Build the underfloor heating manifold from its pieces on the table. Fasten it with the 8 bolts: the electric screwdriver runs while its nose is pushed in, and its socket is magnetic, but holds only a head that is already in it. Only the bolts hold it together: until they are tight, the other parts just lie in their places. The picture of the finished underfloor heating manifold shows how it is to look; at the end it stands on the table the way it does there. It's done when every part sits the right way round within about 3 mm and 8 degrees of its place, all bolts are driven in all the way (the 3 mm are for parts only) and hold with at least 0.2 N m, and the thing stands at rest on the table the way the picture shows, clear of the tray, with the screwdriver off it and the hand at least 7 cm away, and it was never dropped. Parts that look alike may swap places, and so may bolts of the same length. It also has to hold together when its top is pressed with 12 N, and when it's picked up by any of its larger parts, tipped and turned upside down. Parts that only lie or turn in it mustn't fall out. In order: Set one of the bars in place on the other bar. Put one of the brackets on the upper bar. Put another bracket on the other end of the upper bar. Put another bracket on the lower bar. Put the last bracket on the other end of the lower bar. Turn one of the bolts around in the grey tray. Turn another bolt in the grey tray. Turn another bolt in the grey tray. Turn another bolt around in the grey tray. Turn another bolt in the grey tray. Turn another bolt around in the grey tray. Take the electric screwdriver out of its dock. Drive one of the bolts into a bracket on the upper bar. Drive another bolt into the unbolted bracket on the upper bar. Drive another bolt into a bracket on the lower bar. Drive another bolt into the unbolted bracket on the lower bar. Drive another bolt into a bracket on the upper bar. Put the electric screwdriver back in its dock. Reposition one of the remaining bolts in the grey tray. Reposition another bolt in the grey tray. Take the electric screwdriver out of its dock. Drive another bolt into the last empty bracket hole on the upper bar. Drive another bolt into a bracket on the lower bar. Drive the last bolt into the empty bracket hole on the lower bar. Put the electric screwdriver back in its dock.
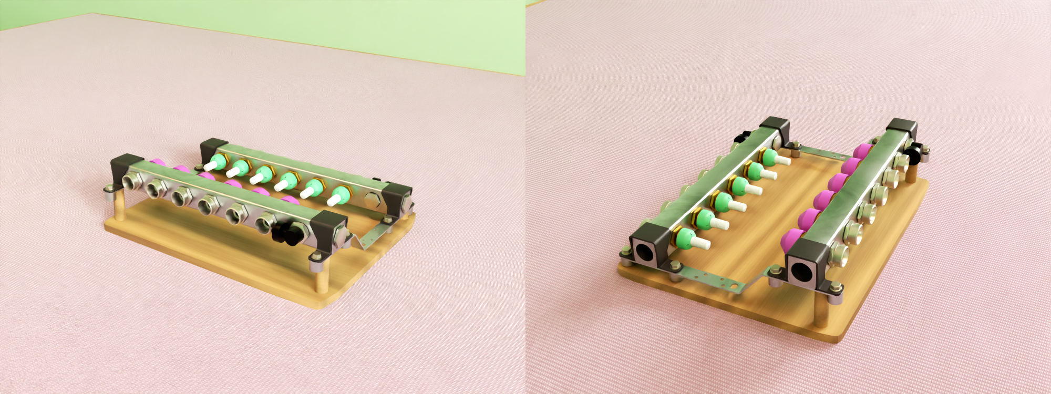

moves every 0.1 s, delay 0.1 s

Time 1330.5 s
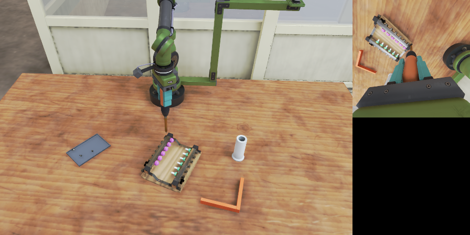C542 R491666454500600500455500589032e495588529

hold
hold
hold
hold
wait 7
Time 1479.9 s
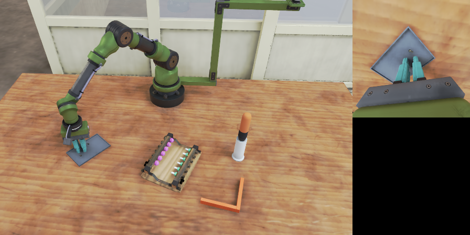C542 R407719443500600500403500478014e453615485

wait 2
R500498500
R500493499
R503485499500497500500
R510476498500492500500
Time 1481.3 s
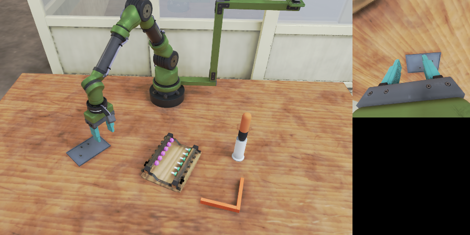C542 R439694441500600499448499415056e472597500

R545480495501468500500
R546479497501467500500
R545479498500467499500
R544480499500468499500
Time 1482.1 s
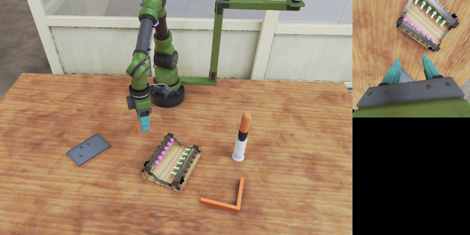C542 R477677438500600500542500409056e484591511

R545482498500467500500
R547485498500467499500
R548487498500467499500
R549488498500467500500
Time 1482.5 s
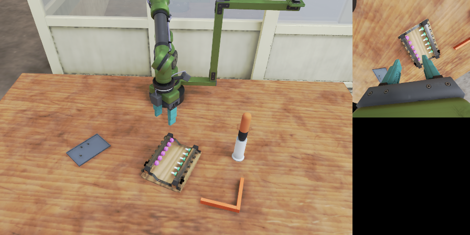C542 R497670438500600500581500441056e488591512

R550487497500466500500e502502491
R550488497500466500500
R548488498500467500500
R548489499500467499500
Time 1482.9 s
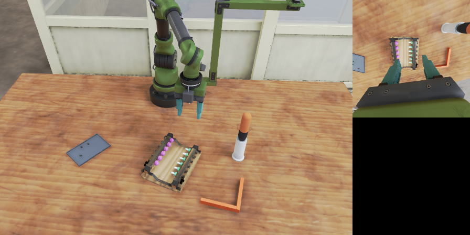C542 R519665437500600500599500487056e489592507

R546489498500466499500
R544489498500466500500
R545489499500466500500
R546492499500466500500
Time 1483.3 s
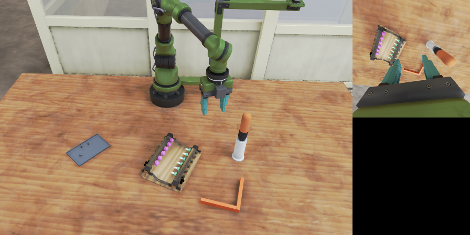C542 R538660436500600500593500537056e493595499

R547495499500466500500
R548498499500466500500
R544506500500469499500
R531522500500478499500
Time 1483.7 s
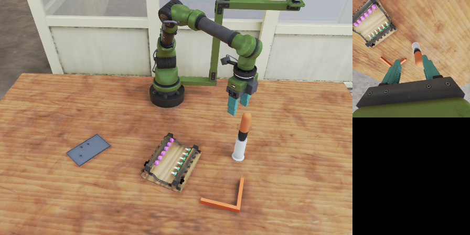C542 R560661436500600500561500579056e501601489

R517533499500487500500
R507534498e500509487
R501528499
R499519499
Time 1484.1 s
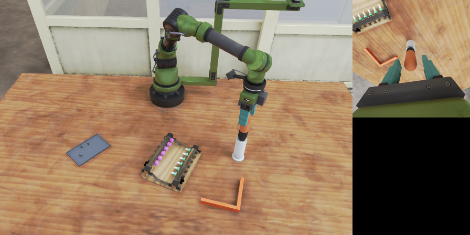C542 R562673436500600500555500584056e502605483

R500511499
hold
hold
hold
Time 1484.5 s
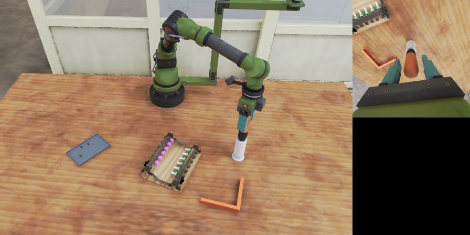C542 R562676435500600500555500584056e502606483

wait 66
R500501500
R500504500
R500507500
R500510500
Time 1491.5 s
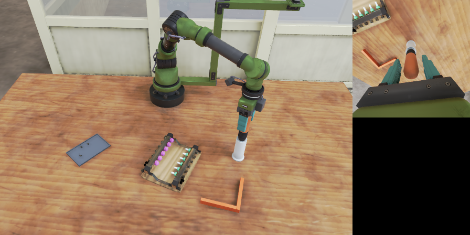C542 R563677435500600500555500584056e502606482

R499511500
R499509500
R500505500
R500502500
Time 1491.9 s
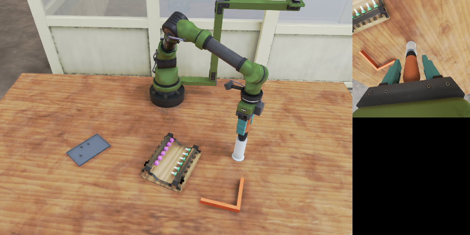C542 R562681435500600500555500583056e502607481

hold
R500500500500500500460
R500500500500500500460
R500500500500500500460
R500500500500500500464
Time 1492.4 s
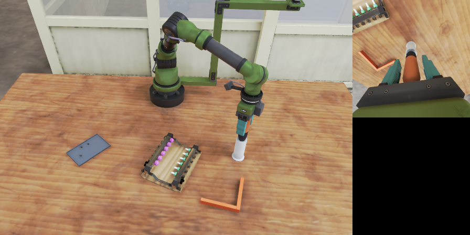C542 R562681435500600500555500583044e502607481

hold
hold
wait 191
R500499500
R500494500
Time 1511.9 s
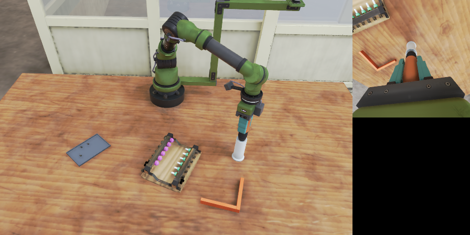C542 R562681435500600500555500583032e502607481

R501486500
R500474500
R499463500
R499454499
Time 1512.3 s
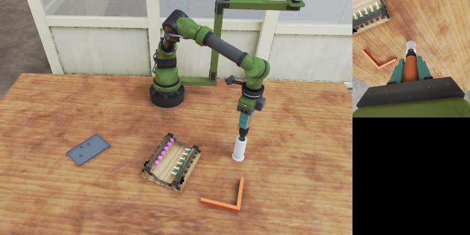C542 R562671435500600500555500584032e502605484

R498449498499499500500
R490451497496497503500
R478458496493494507500
R462475491490490512500
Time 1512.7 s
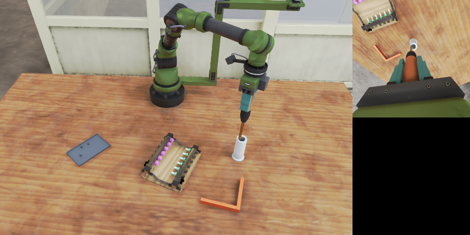C542 R556650434494600493549510587032e503601490

R449490486488488517500
R443501484488487520500e485488520
R443506485491487522500
R443509486494488524500
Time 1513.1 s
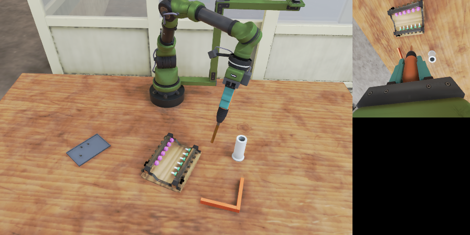C542 R532651427468591474525535590032e498595498

R443511486497489526500
R444512487500490527500
R445513489502491527500
R446514491504493527500
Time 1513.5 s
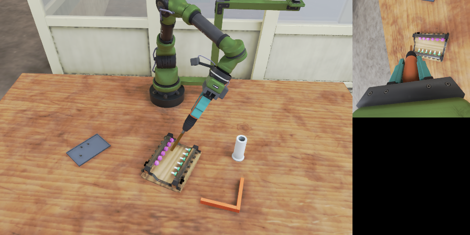C542 R508656422440573468497538592032e496594500

R447516492507494528500
R448518493510496528500
R450519493512498527500
R454522494513499524500
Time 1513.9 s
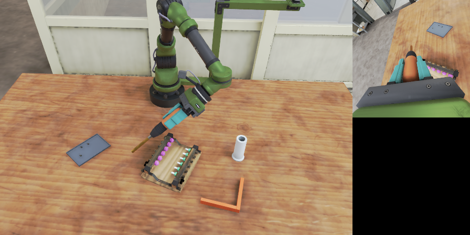C542 R488663420419551472482522596032e497598494

R460524495512500522500e502518470
R470525496510501517500
R480523498508502512500
R491517500504501506500
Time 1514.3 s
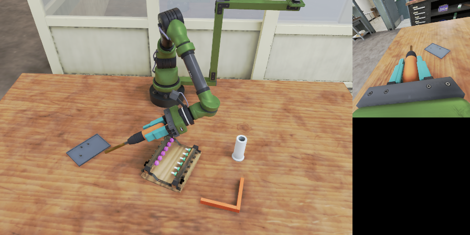C542 R474674418407532481480501598032e498605482

R497511500502500502500
R500505499
R500502500500500501500
hold
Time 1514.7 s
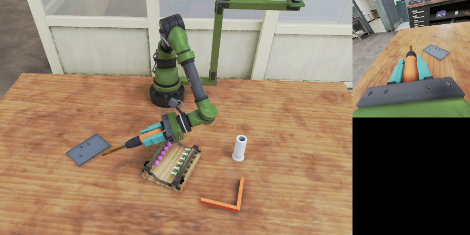C542 R474676418407531481480500598032e499607480

hold
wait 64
R499498500
R497495500500502500500
R493494500501505499500
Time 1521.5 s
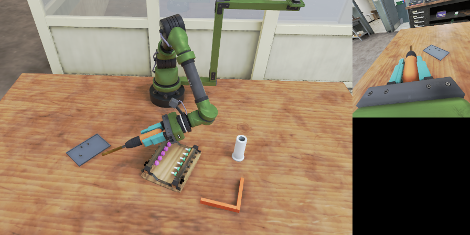C542 R473676418407531481480500598032e499607481

R480501499503512497500
R467511499505518496500
R460523498505523495500
R460531497505524495500
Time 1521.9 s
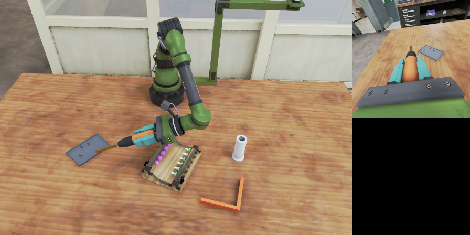C542 R463678418407537502500495600032e495613474

R463534497506522496500
R469533498505519497500e485541471
R477530499504515498500
R485526499503510499500
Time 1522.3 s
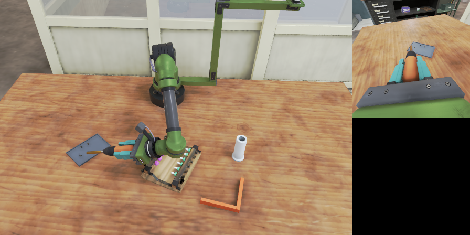C542 R448694417416541537534485593032e489630461

R492518499501505500500
R496510499
R499504499
hold
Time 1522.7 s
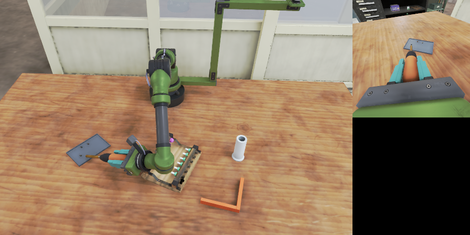C542 R445700416418541541538485591032e488635459

hold
hold
R500499500501501500500
hold
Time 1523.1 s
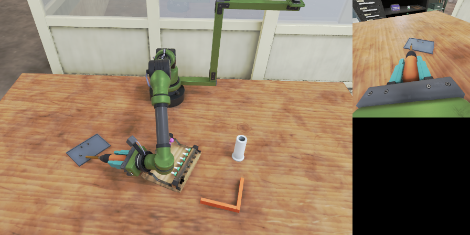C542 R445700416419541541538484591032e488635459

hold
hold
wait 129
R500499501502498500500
R501499502504496499500
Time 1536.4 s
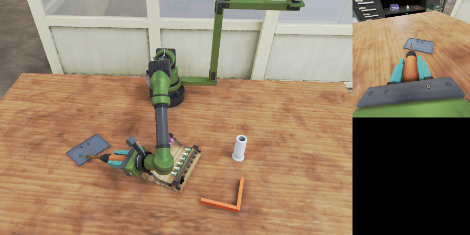C542 R445700417418541541536482591032e488635459

R501499502505496498500
R501499501505497498500
hold
hold
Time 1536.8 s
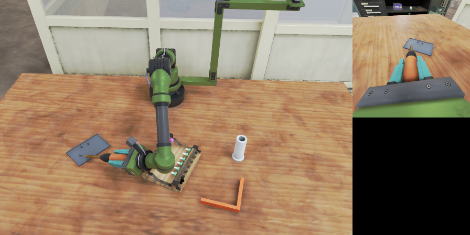C542 R446700417418541540533476592032e489634459

R500499500501500500500
hold
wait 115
R500500501
R497501502
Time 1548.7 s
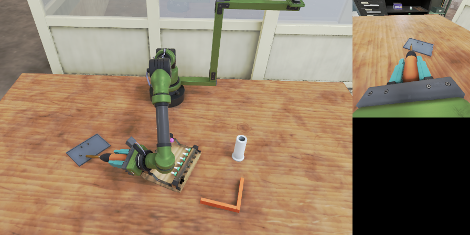C542 R446700417418540540533476591032e489634459

R494503503
R490505504
R488506505
R489506506
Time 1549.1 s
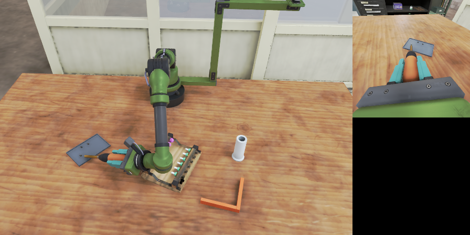C542 R442702419418540540533476591032e486634459

R492504505
R495501503
hold
R500500500
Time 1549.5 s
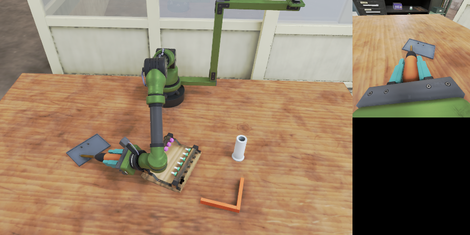C542 R439703420418540540533476591032e485634460

hold
hold
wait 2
R499499501
R496499502
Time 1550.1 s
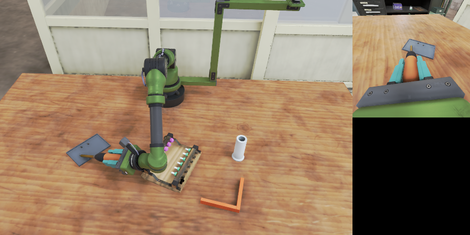C542 R439703420418540540533476591032e485634460

R491500504
R487501507
R484501508e486494505
R483500509499500499500
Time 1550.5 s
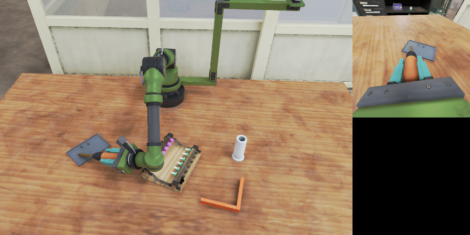C542 R434703423417540540533476591032e481632461

R484500508
R488500506
R492500504
R494500502
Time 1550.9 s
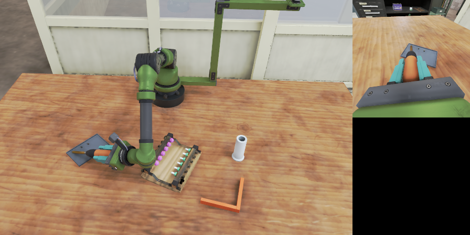C542 R429703426417540540533476591032e478630462

R496500501
R497500501
R498500501
hold
